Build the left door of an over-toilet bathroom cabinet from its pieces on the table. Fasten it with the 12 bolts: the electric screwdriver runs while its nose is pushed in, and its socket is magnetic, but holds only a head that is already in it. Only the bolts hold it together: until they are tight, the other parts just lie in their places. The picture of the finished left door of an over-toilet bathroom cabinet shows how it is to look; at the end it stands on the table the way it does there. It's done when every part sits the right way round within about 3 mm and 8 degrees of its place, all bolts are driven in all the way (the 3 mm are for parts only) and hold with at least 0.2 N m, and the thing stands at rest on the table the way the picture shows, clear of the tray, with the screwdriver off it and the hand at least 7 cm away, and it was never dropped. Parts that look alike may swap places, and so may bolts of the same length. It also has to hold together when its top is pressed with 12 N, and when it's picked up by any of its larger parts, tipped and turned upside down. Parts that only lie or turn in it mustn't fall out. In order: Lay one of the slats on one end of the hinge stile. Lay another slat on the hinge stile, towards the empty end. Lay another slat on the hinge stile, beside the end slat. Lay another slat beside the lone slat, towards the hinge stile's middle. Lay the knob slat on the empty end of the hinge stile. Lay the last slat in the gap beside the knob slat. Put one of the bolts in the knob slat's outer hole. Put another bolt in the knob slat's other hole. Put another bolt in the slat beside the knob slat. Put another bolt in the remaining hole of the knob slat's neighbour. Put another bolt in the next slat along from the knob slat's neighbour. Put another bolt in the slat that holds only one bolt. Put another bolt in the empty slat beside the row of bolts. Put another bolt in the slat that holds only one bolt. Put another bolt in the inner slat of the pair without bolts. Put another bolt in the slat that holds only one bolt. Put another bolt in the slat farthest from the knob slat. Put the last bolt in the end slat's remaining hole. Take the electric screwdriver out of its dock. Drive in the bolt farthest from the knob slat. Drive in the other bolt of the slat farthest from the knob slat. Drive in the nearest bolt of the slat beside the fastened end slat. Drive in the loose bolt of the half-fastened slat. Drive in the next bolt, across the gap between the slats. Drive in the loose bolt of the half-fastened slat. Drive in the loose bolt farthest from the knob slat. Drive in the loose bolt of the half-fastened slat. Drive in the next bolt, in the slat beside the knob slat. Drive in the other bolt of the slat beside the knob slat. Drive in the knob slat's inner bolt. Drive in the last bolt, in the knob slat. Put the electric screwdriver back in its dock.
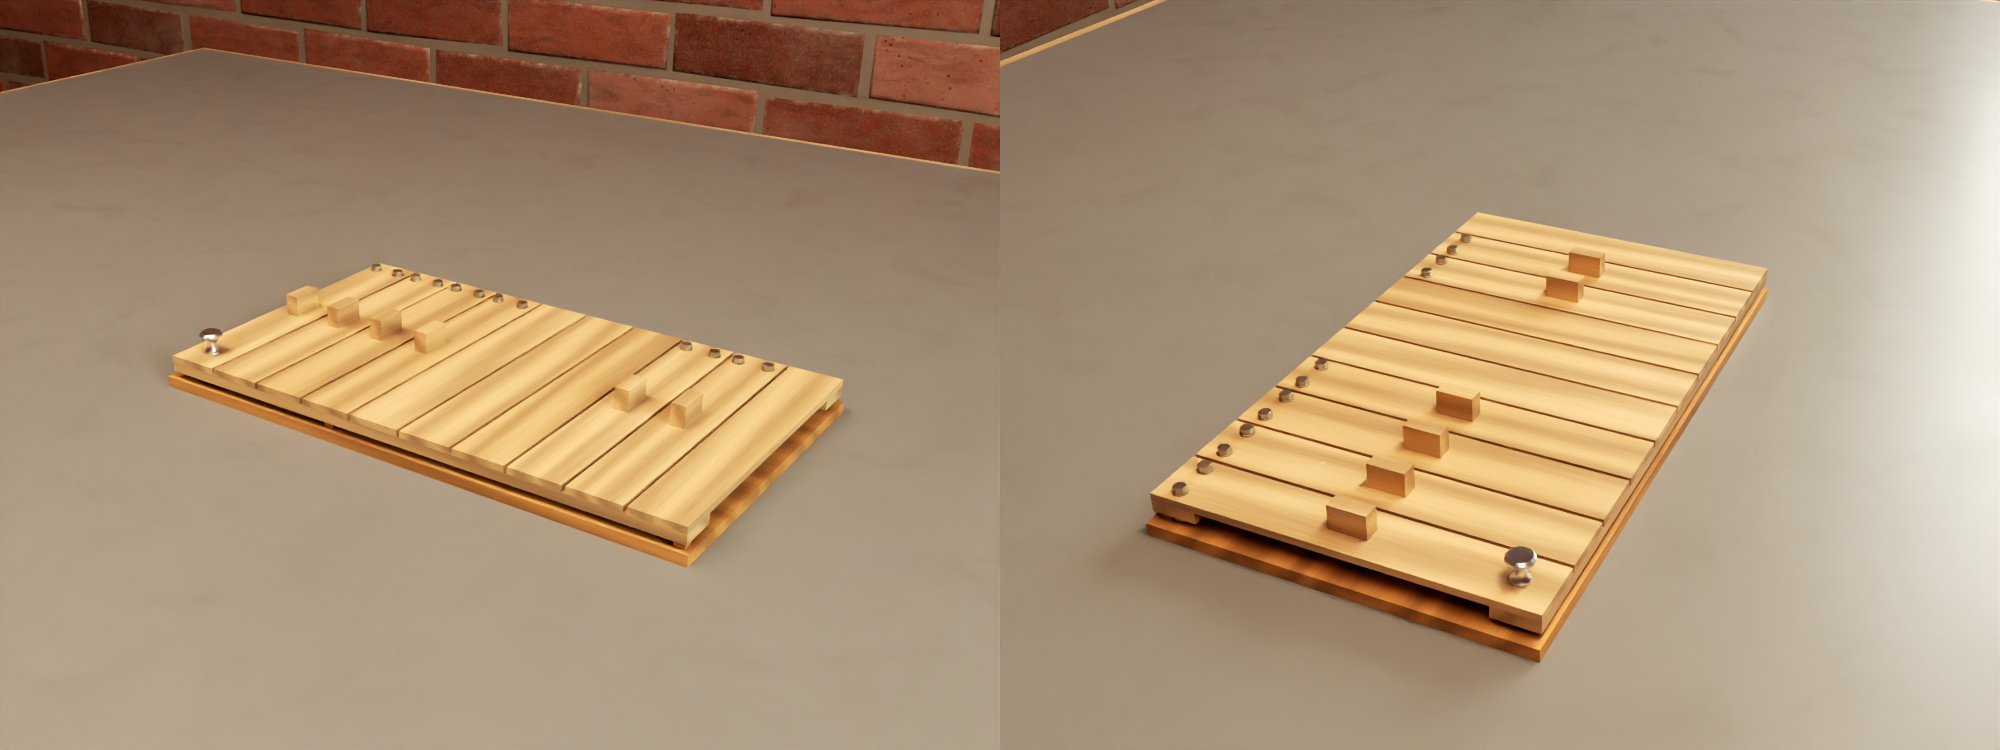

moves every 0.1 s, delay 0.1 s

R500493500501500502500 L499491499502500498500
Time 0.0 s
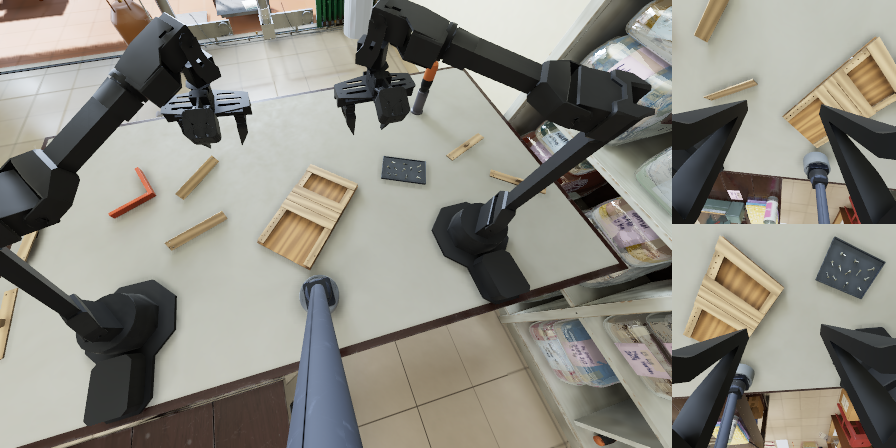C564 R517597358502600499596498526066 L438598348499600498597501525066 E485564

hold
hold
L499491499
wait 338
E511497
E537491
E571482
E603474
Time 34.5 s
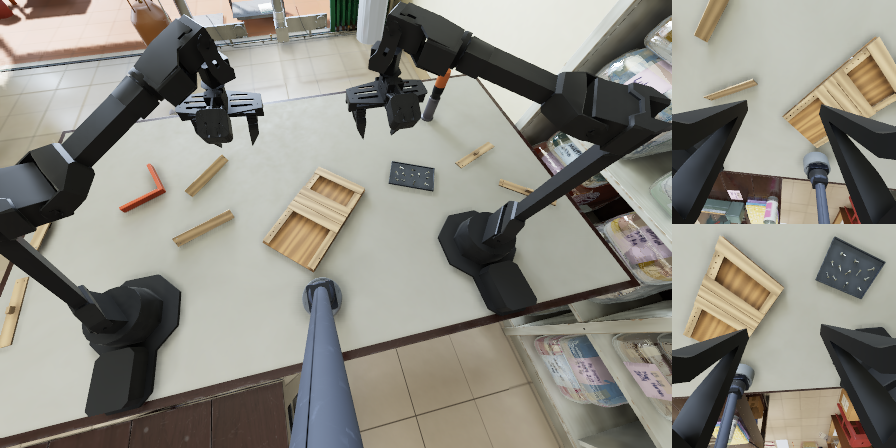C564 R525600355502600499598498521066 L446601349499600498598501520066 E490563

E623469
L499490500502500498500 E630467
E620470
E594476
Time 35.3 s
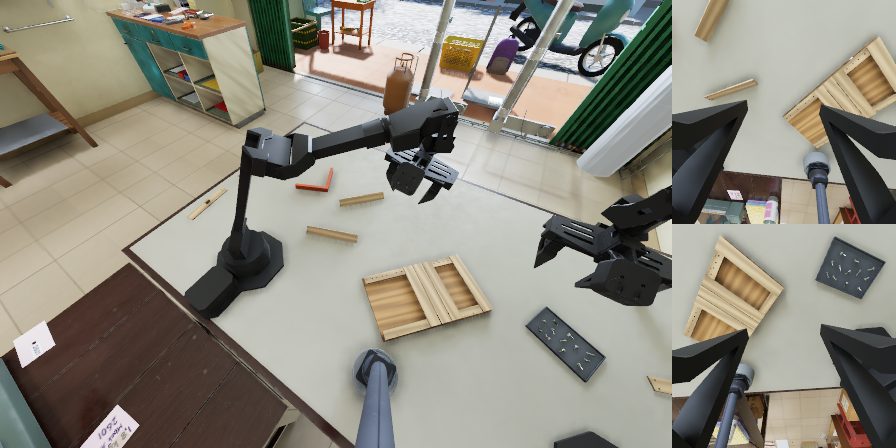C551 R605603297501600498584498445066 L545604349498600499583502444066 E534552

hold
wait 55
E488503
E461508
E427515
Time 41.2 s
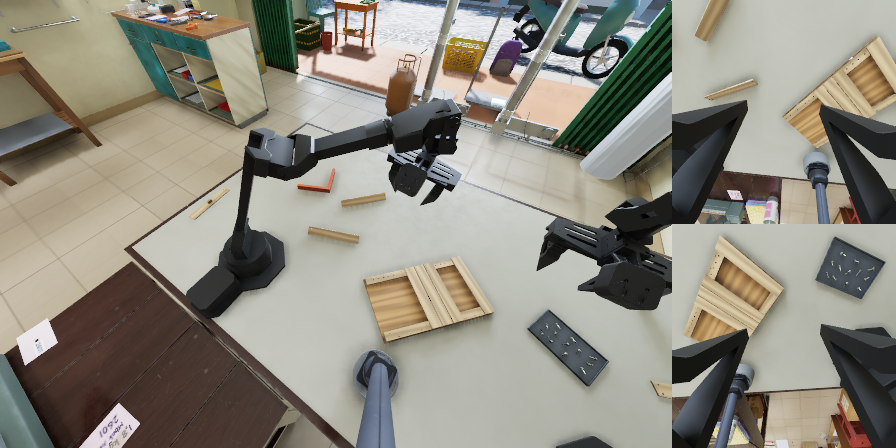C551 R606603296501600498583498444066 L546604349498600500582501443066 E534552

E398520
E384523
E388523
E410518
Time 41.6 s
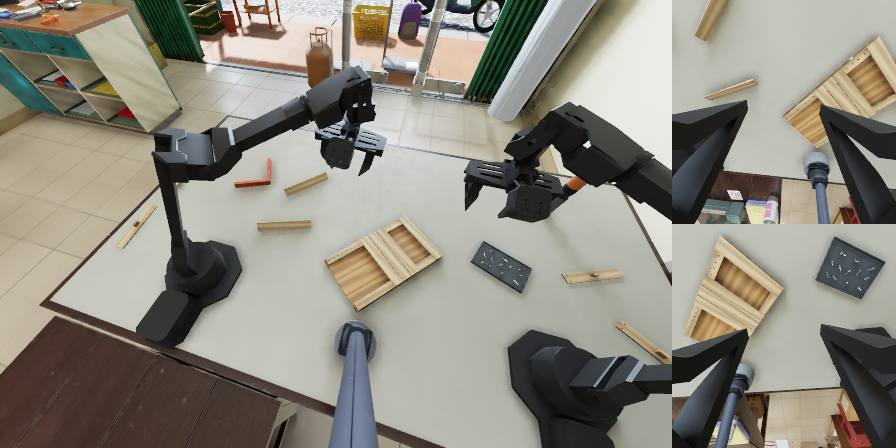C556 R579605326501600498596498473066 L506605357498600499596501472066 E513556

E445511
hold
hold
hold
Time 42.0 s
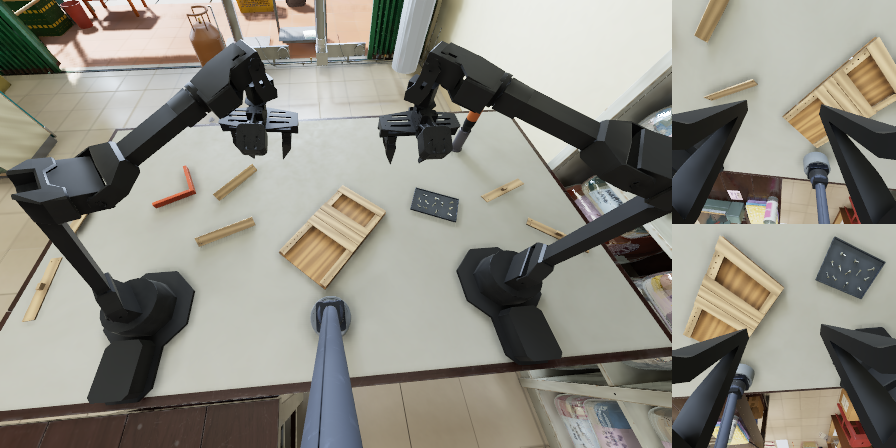C560 R541601351502600499600498508066 L461602355499600498600501507066 E495560

hold
hold
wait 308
R500494500501500502468 L499490499502500498460
R508497503501498502500 L494496498502505498460
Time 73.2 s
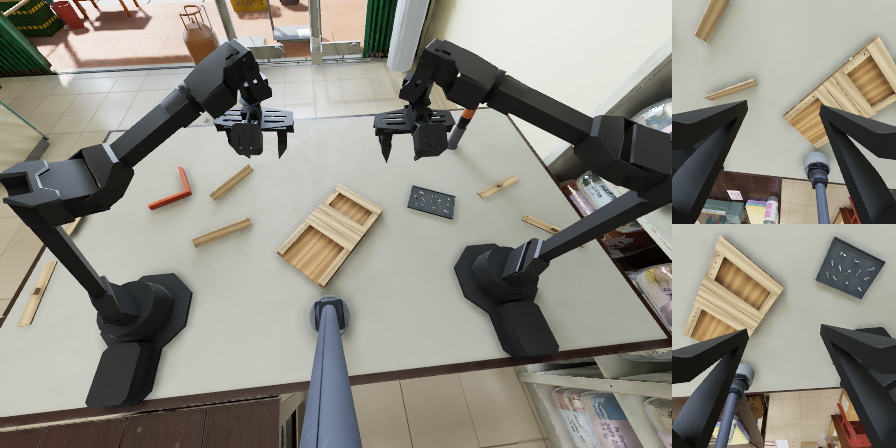C560 R539601352502600499599498510066 L459602355499600498600502509066 E494560

R522503507501496502500 L485506494502512497460
R539510513502494502500 L473518490502521496465
R553515518502493503500 L463528487503528494500
R561520520502492503500 L457537486503532494500
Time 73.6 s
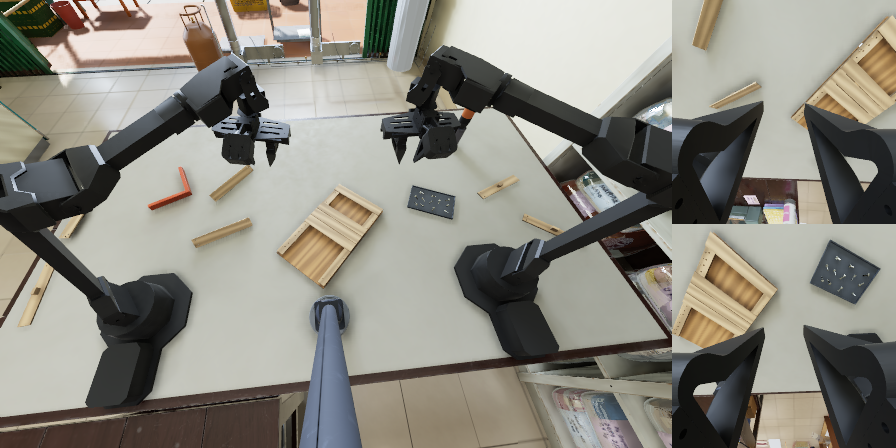C560 R545605354502600498599498516034 L455608353499600498600501493033 E494560

R564523521502493502500 L455543484503535495500
R564525521502494502500 L455545483503535495500
R563526521502495502500 L455546483504535496500
R563526521502495502500 L456546484504534496500
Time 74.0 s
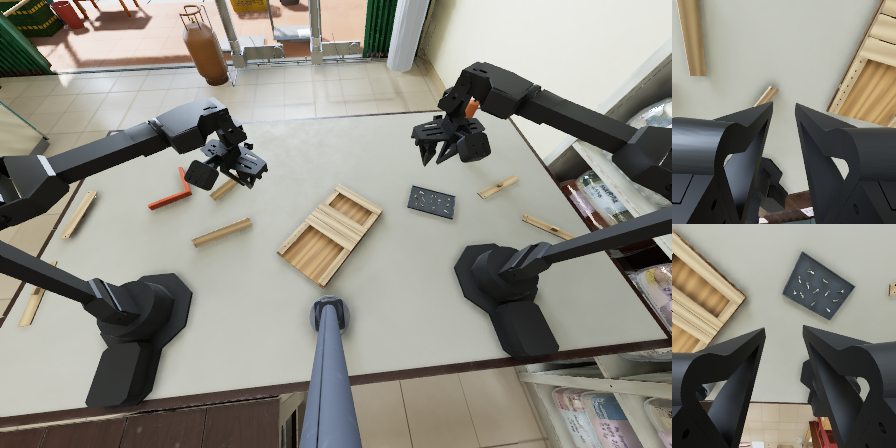C560 R564614361501600498597499525034 L442624347502600498589497454020 E494560

R563525521502496502500 L456546485505534496500
R563526521502497501500 L460542486505531496500
R563527521501497501500 L464537488505527496500
R563528521501497501500 L472528491504520497500
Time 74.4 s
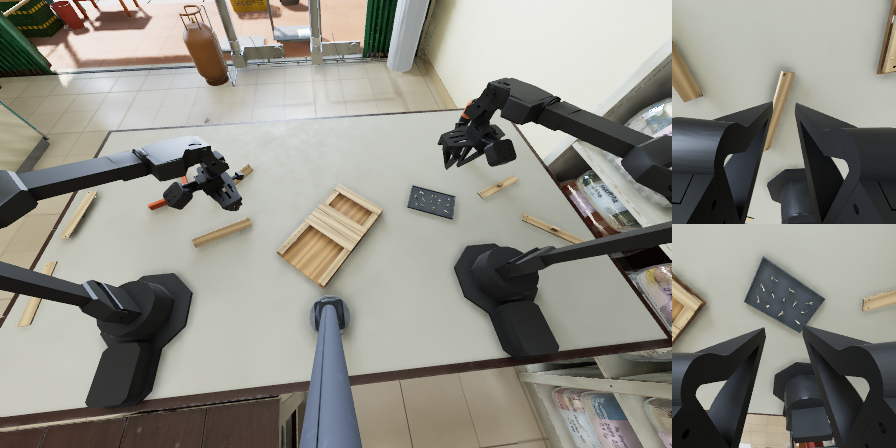C560 R584623367500600498595500530034 L428640342504600499565497424020 E494560

R564529522501497500500 L480519494503514497500
R564530522501497500500 L487510497503509498500
R565530521502496500500 L492504499
R566528523502495500500 L496500501503503498500
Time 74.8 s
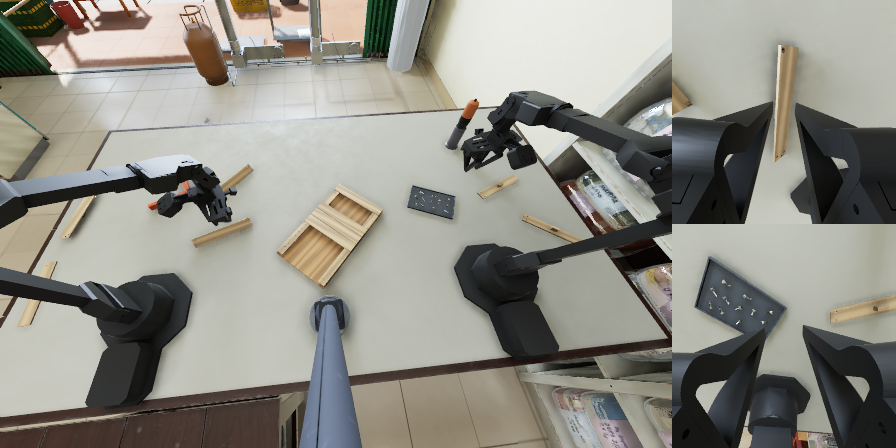C560 R604633374500600498594501535034 L422648340505600499551497414020 E494560

R567526526503495500500
R567524527503494500500
R566522528503493500500 L499494503
R562520527503492499500
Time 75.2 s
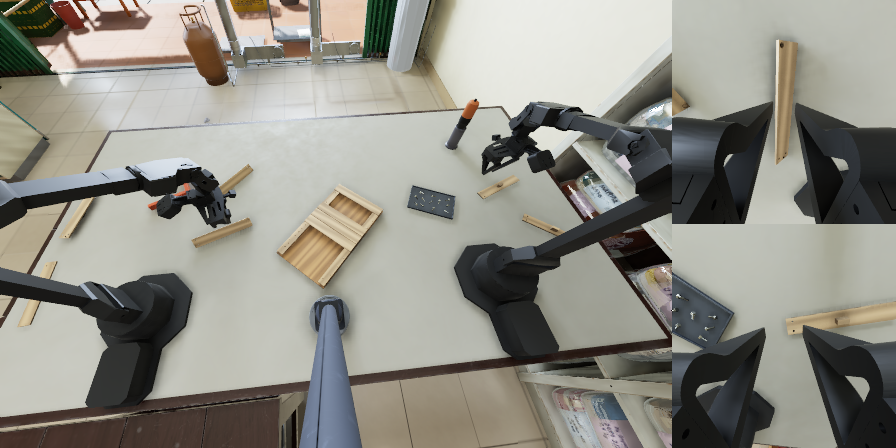C560 R624642380500600499591501541034 L421649339506600500550497413020 E494560

R556519523503492499500
R545515518503494499500
R533510513
R522505509
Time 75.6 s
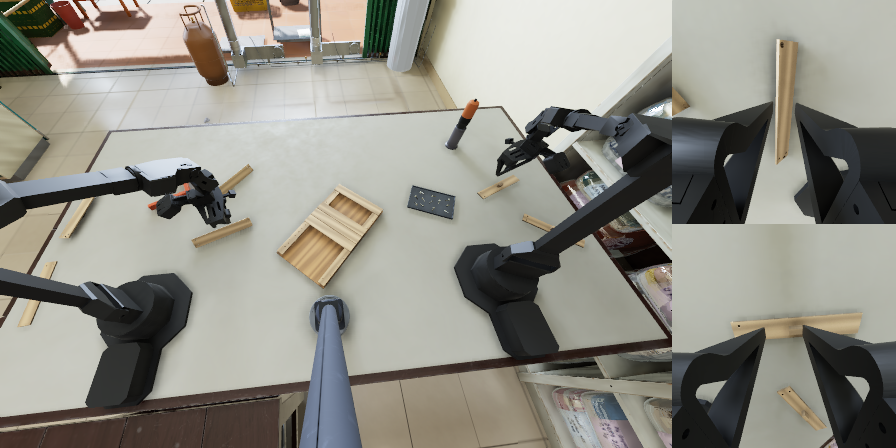C560 R641650385500600499587501549034 L421649339506600500550497413020 E494560

R513501507
R509498506
hold
hold
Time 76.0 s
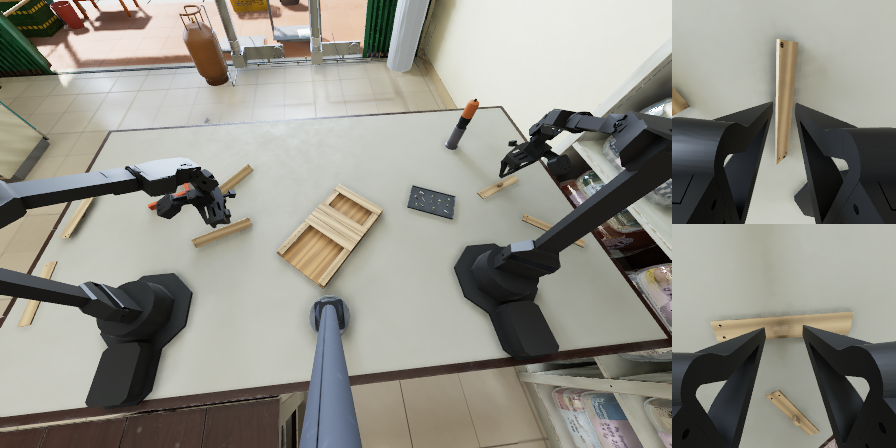C560 R644652386500600499587501549034 L421649339506600500550497413020 E494560

hold
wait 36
R503498503 L500496504499500497500
R502507497501499499500 L499501507490500493500
R501516492 L498506510481499488500
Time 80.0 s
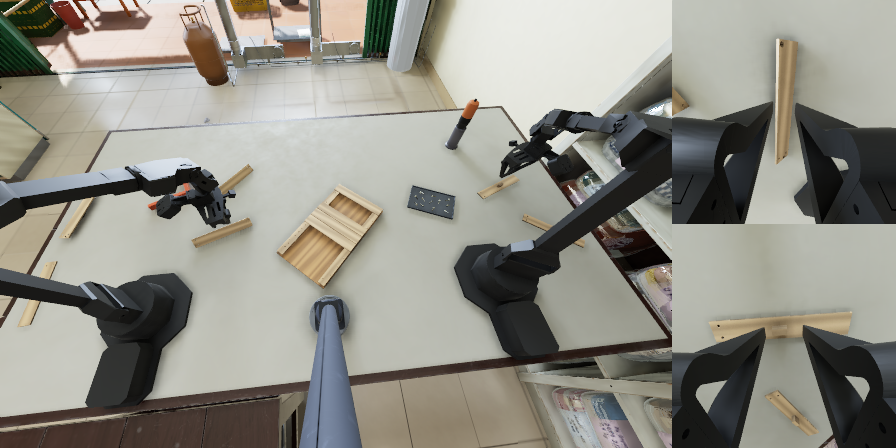C560 R644652386500600500587500549034 L421649339506600500549497413020 E494560

R501521489500498500500 L497510513475498485500
R501520492 L498512512475497484500
R502515496 L500513508481497487500
R502511499 L503513504488498490500
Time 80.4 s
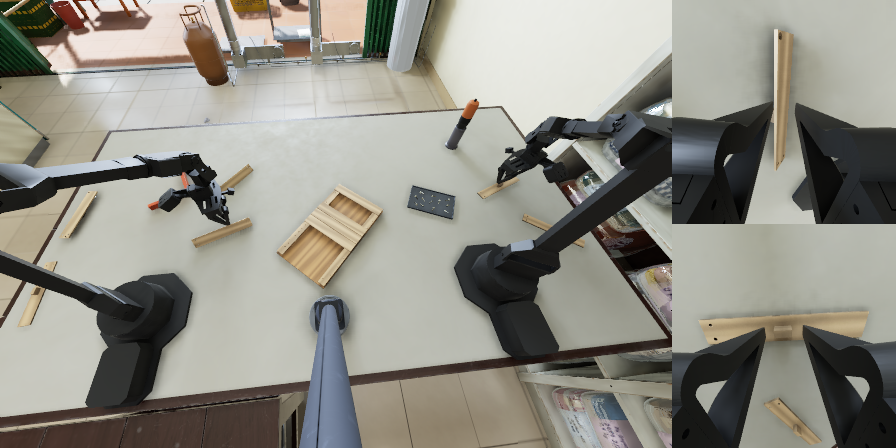C560 R644658383500600499586500551034 L419653341518595476547470417020 E494560

R502507501 L504511500494499494500
R502504501501500500466 L504509499498499497500
L503506500
L501504499500499499480
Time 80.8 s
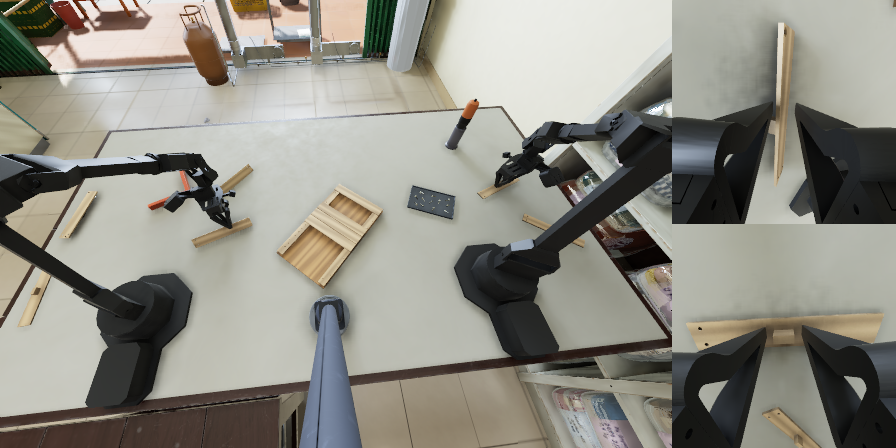C560 R644662383500600499586500551027 L420658340525590465545457422020 E494560

hold
L501500500
hold
hold
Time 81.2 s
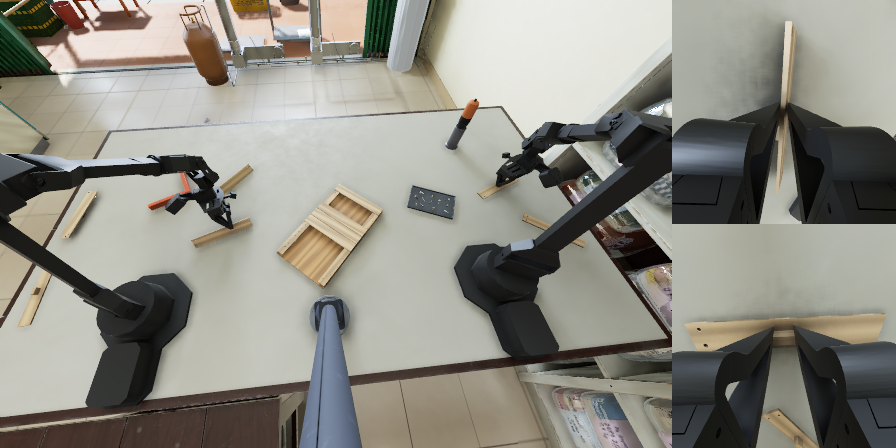C560 R644662383500600499586501551016 L420659340526590464546456423005 E494560

hold
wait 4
L500499503506500502500
L502496502513500506500
L503495500521500511500
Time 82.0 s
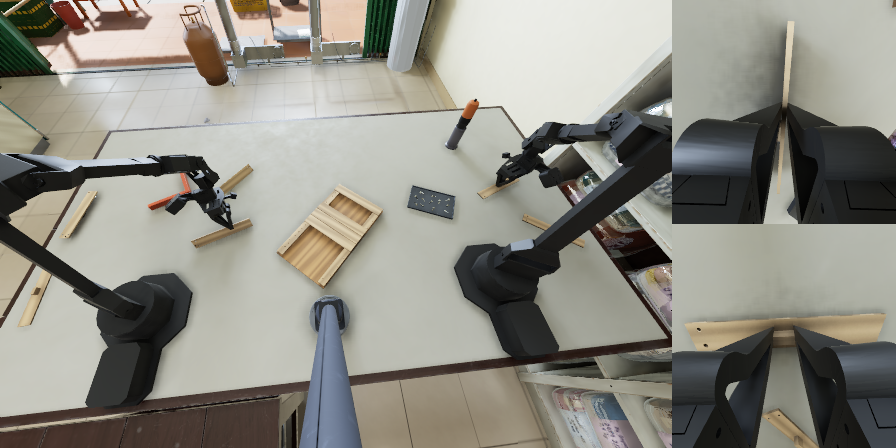C560 R644662383500600499586501551016 L421659339526590464546456423003 E494560

L503495498526500514500
L503496497528499515500
L502497496529500514500
L502498496529500514500
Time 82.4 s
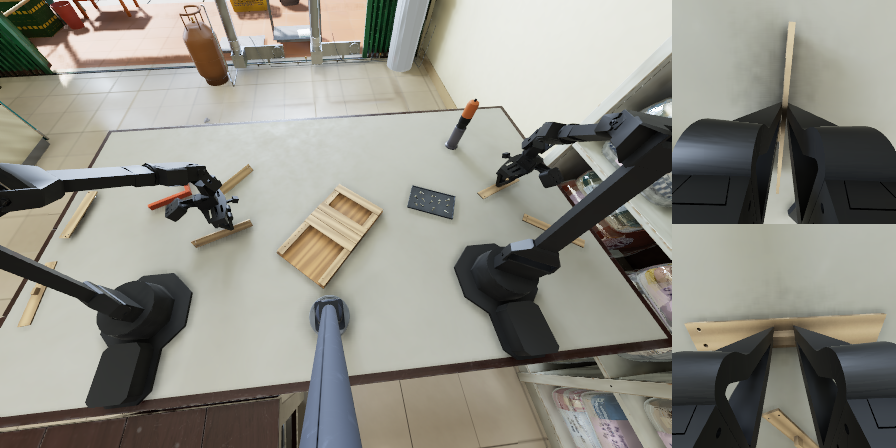C560 R644662383500600499586501551016 L421659338513598484551480416003 E494560

L501499496529501514500
L501500496527501513500
L501500498523502512500
L500500499518502509500
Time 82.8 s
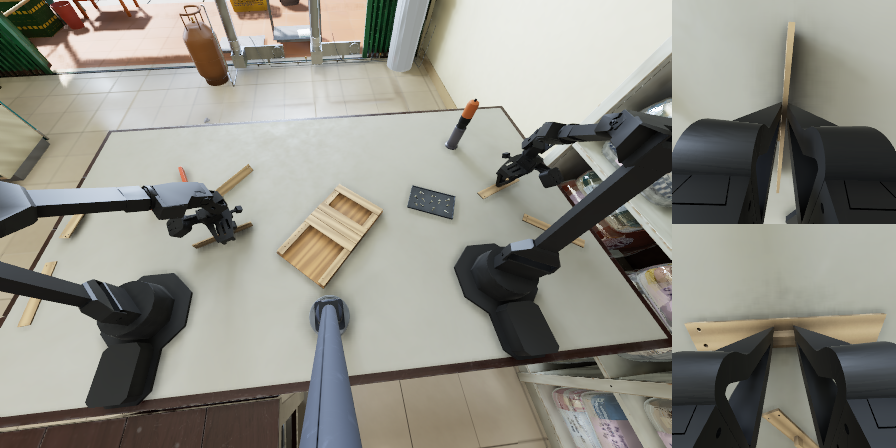C560 R644662383500600499586501551016 L422659335497599513553513416003 E494560

L500501500513503506500
L500501501508503504521
L500501502
L500500502502501501500
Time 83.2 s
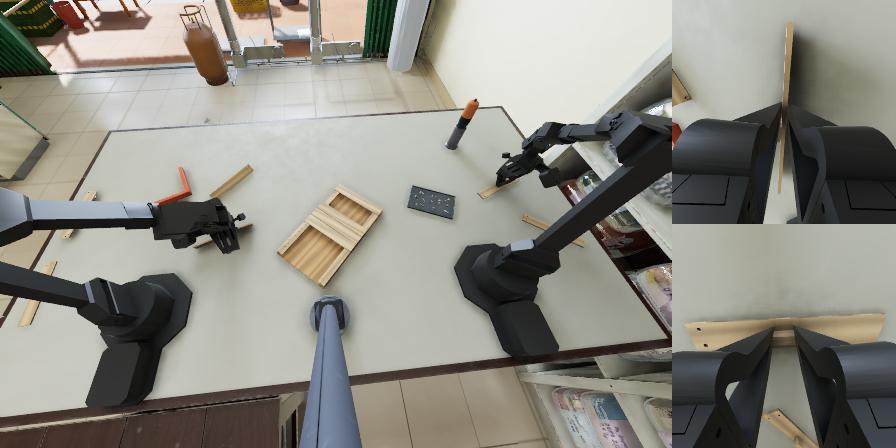C560 R644662383500600499586501551016 L421660334488595528550530419007 E494560

L501500500
hold
hold
L503498498
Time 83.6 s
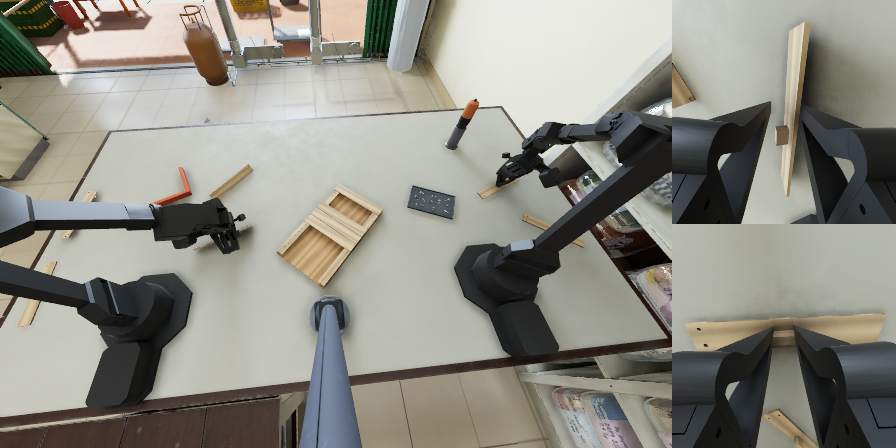C560 R644662383500600499586501551016 L421660335487595529550532419024 E494560

L506496494
L508494488501500499500
L510494484
L511491483501500498500
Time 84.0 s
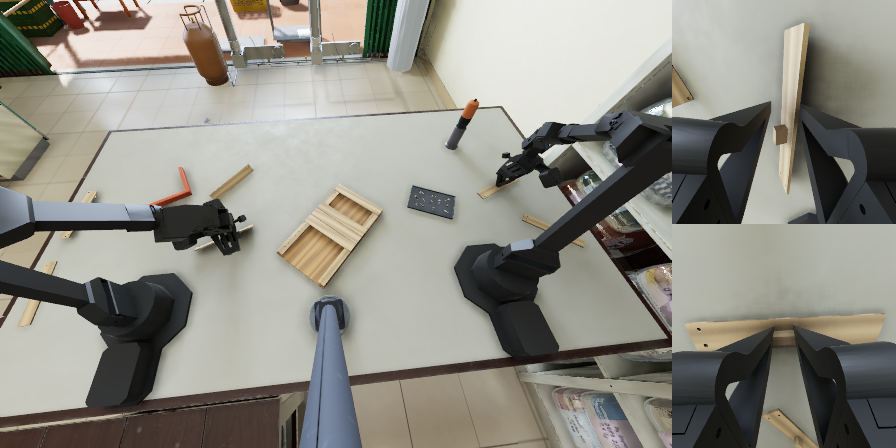C560 R644662383500600499586501551016 L422660333487595529549532419024 E494560

L512484487
L509476492501494496510
L504471498499480492500
L501470504498464487500
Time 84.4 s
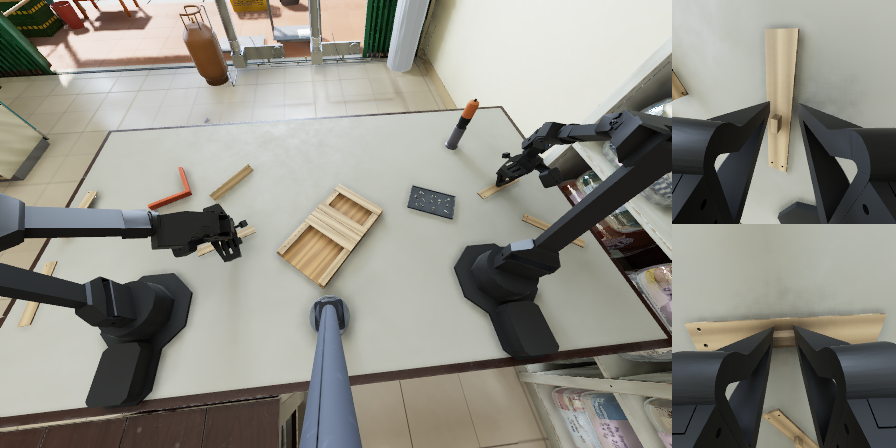C560 R644662383500600499586501551016 L423658328486595528550531419030 E494560

L498474507497452484500
L495480509496445482500
L495485509496442481500
L495489509496442481500
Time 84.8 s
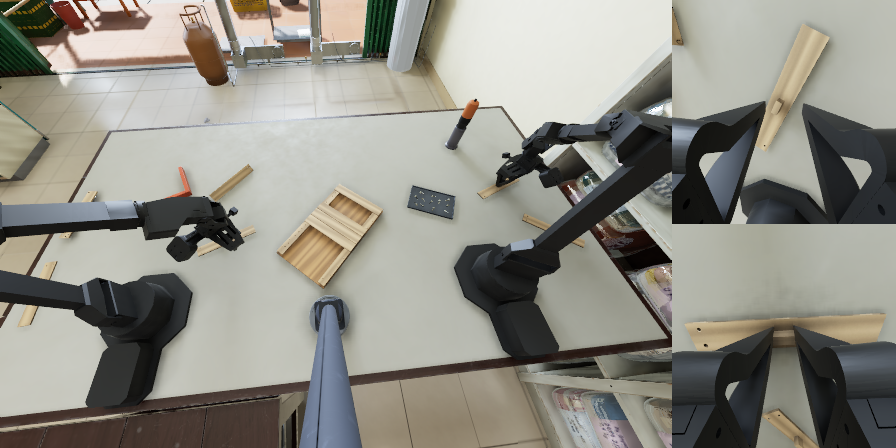C560 R644662383500600499586501551016 L422652328488598518583520449034 E494560

L494493507495442482500
L494495507495445484500
L494495506495450486500
L495495505495459489500
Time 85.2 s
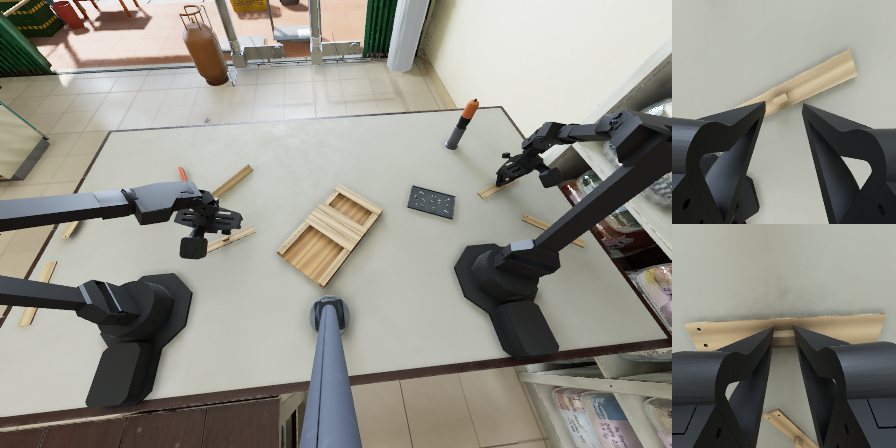C560 R644662383500600499586501551016 L419652329497600507600503509034 E494560

L496495504496469492500
L498495503498479494500
L499496502499487496500
L499496502500492497500
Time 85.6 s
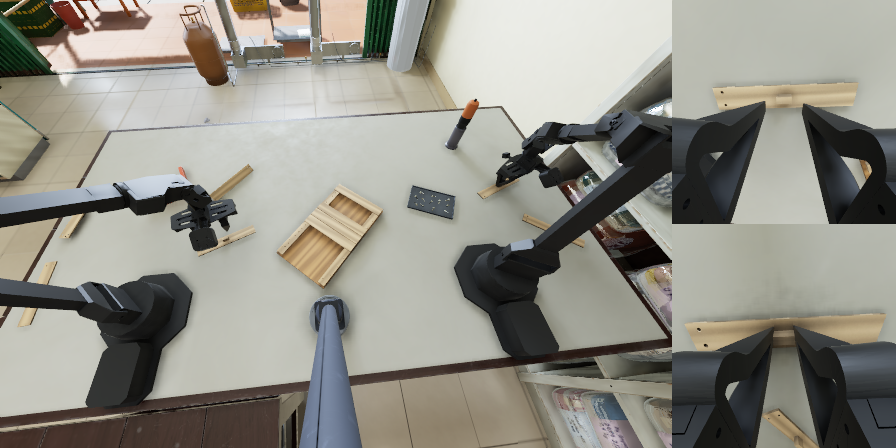C560 R644662383500600499586501551016 L418652330504600501589496546034 E494560

hold
hold
hold
hold
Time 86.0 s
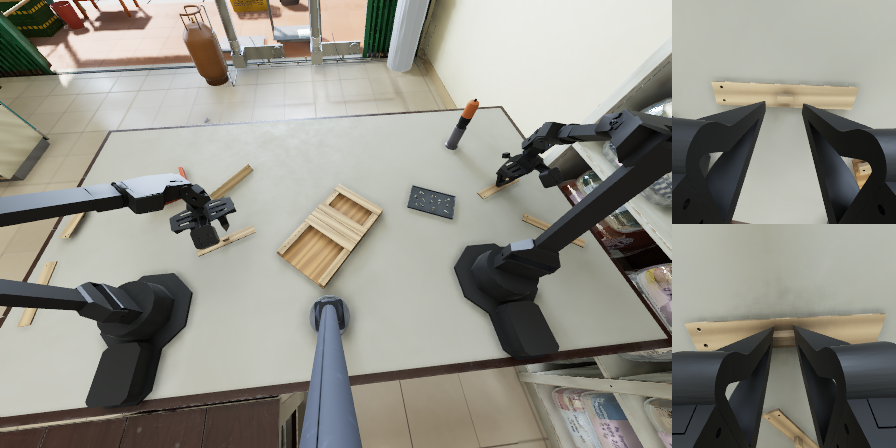C560 R644662383500600499586501551016 L418652330505600500586495551034 E494560

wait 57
R501491502501500499500 L501499503501498499500
R499475505503501499500 L500509503501497499500
R490461505503503499500 L500518503501496500500
R473453503504507499500 L499523502
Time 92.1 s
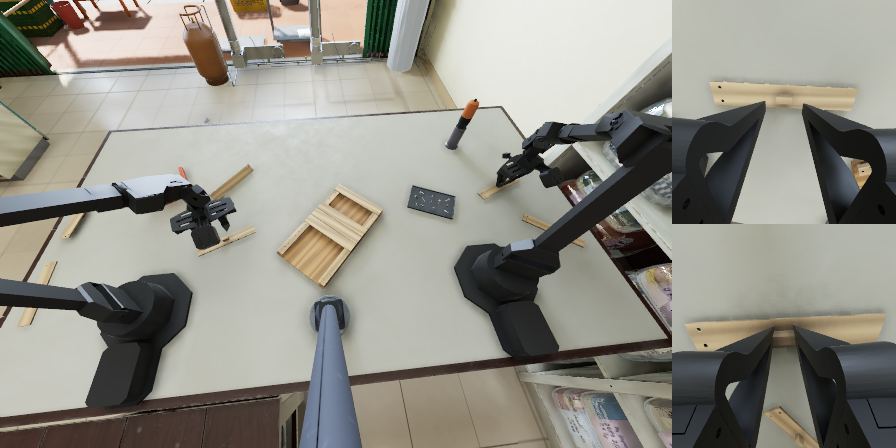C560 R644661382499600498586502550016 L418653330506600500585495552034 E494560

R454457500504511499500 L498521502
R438468496503513499500 L499516502
R429481491502514500500 L499512502
R427488489502513500500 L499509502
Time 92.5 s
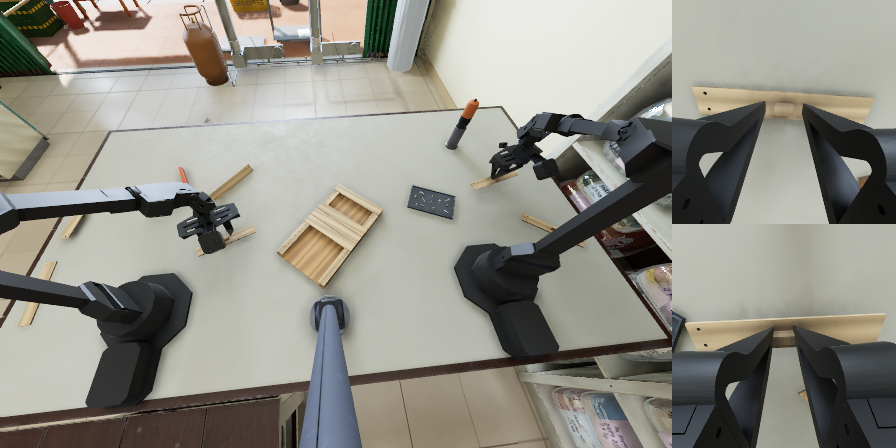C560 R630650381500600500592500538016 L417660330505600500584495553034 E494560

R428491488502513500500 L499506502500499500466
R429492489503513500500
R429493490503512500500
R428494492502512500500
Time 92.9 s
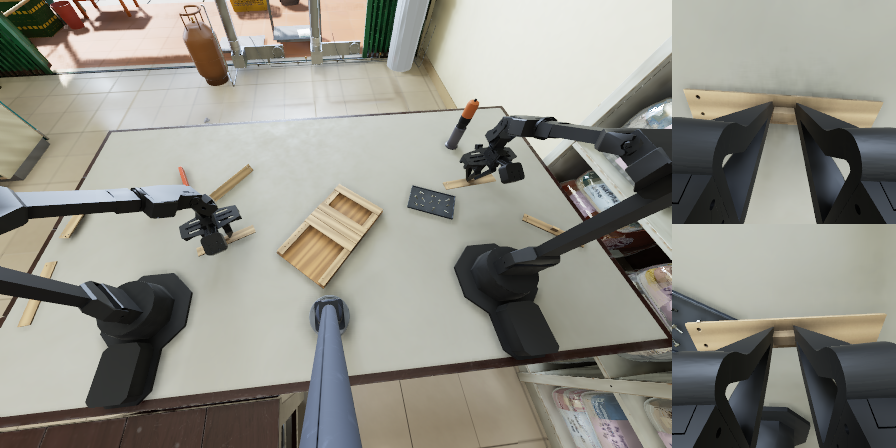C560 R608649377500600499597500522016 L417662330505600500584496554018 E494560

R428494492502511501500
R427494491502512501500
R427494492502512501500
R426495492502513501500
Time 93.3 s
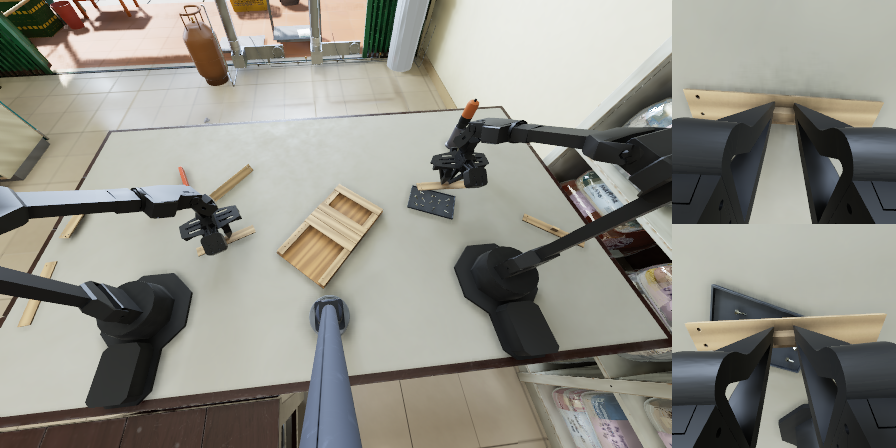C560 R586649374500600500600500508016 L417662330505600500584496554017 E494560

R425495493501514501500
R424494493501515501500
R424494492501516502500
R424494491502517502500
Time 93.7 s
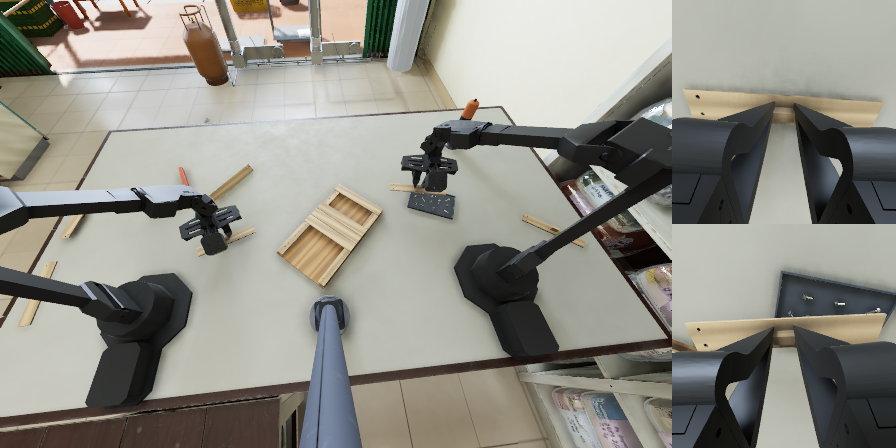C560 R564649370501600499600499491016 L417662330505600500584496554017 E494560

R423493491502518502500
R423493491502520502500
R423493491501521502500
R425493490501522502500
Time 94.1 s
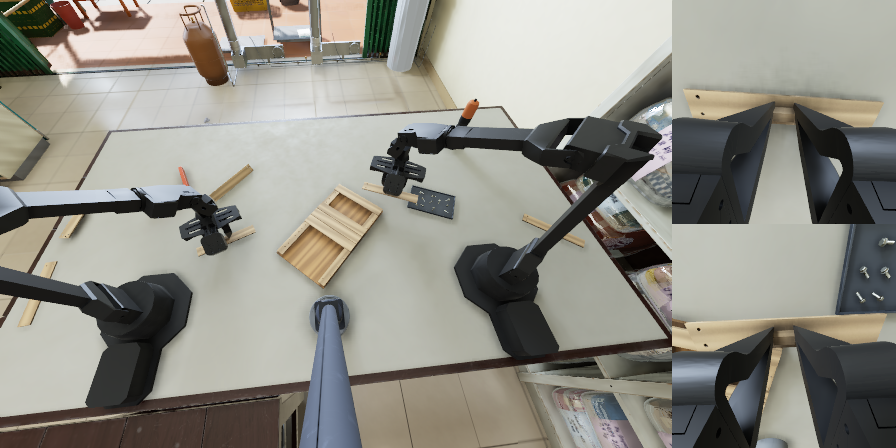C560 R541649367500600499595499469016 L417662330505600500584496554017 E494560

R428495490501521502500
R436499490501518502500
R448503491502514502500
R465506493
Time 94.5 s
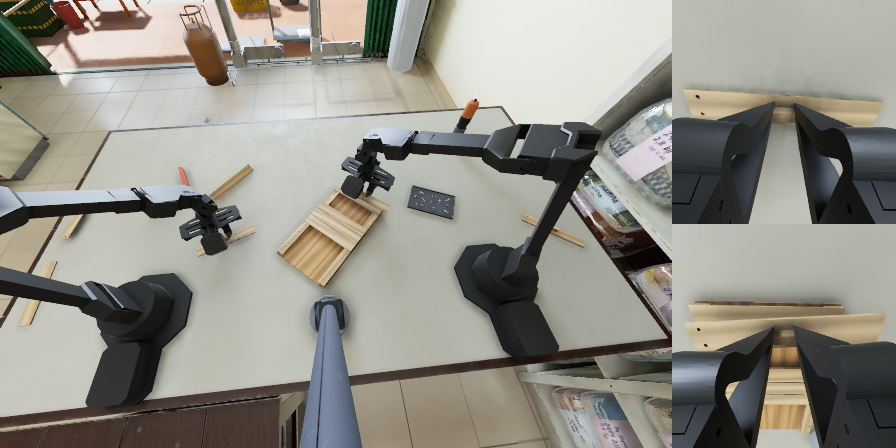C560 R521650363500600499585499448016 L417662330505600500584496554017 E494560

R479506496502504502500
R490505498501502501500
R495503499
hold
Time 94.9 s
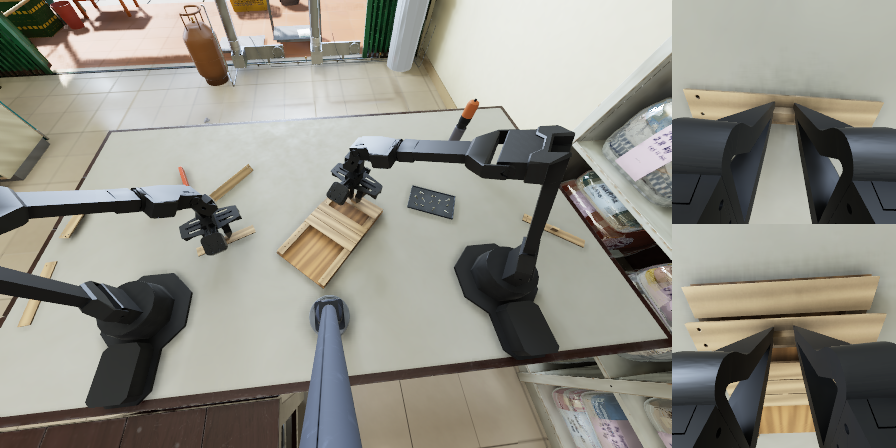C560 R515654361501600499583499444016 L417662330505600500584496554017 E494560

hold
hold
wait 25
R497498500500499501500
R497499500500499502500
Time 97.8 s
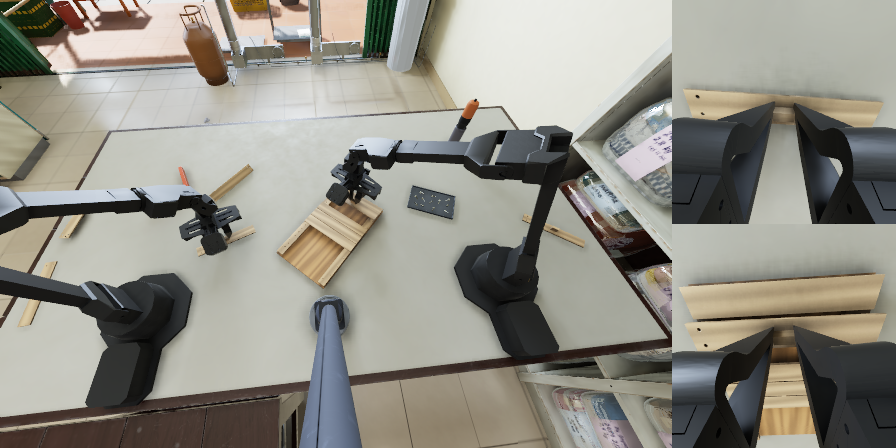C560 R515655361501600499582499443016 L417662330505600500584496554017 E494560

R497501500
R497501501
R498501501
R499501501
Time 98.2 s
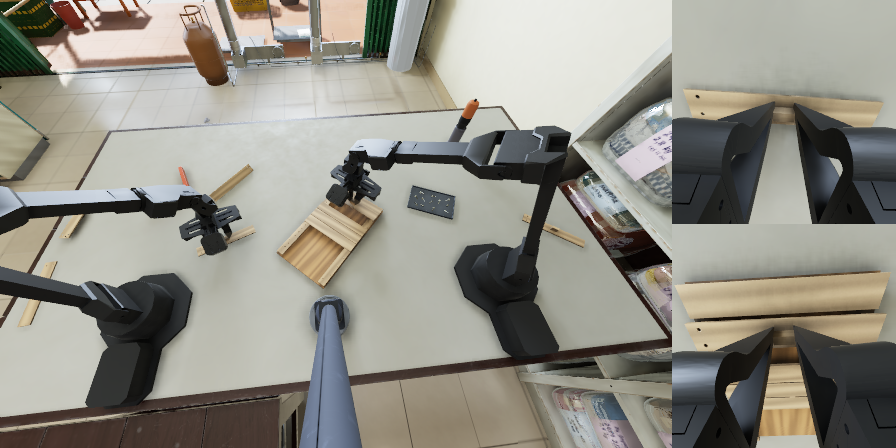C560 R515656361500600499583499444016 L417662330505600500584496554017 E494560

R499500501
R499500501
hold
R498499501
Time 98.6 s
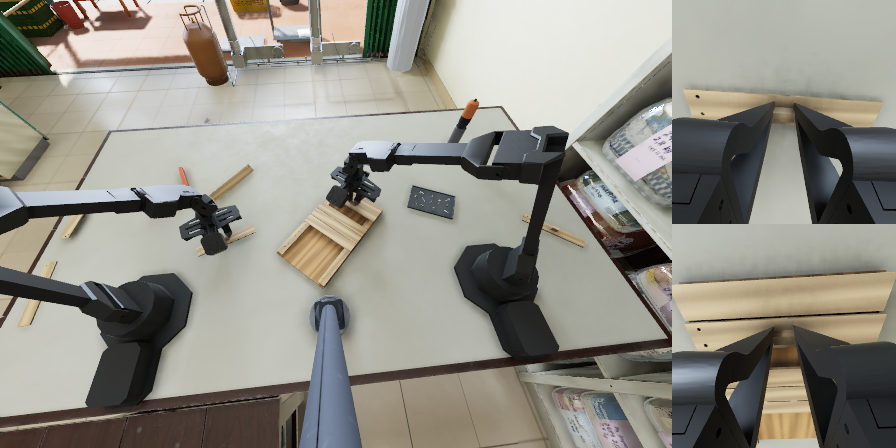C560 R515658361500600499583499444016 L417662330505600500584496554017 E494560

R499499501
hold
R500499500500499500500
R500499500
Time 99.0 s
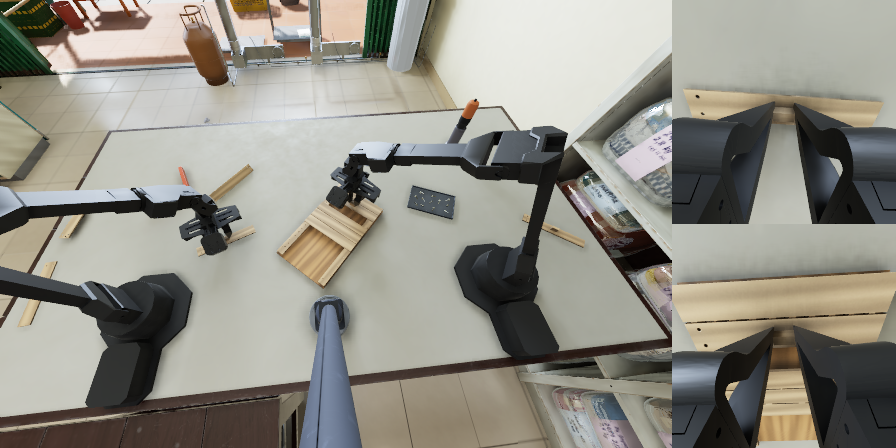C560 R515658361500600499583500444016 L417662330505600500584496554017 E494560

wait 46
R500499500500499500517
hold
hold
hold
hold
hold
hold
hold
